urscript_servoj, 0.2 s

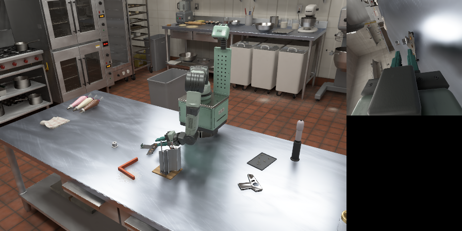R joints -29 72 -5 119 102 -62 100, 346 -99 54, 17 -92 -36, -7 35 -93, 20. Camera 1507 891 947, -72 -54 -43, -59 81 -4
servoj([-0.5025, 1.2559, -0.0853, 2.0755, 1.7767, -1.0798, 1.7461])
rq_move(201)

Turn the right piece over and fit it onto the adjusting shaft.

servoj([-0.4998, 1.3097, -0.0869, 2.0365, 1.7677, -1.0720, 1.7627])
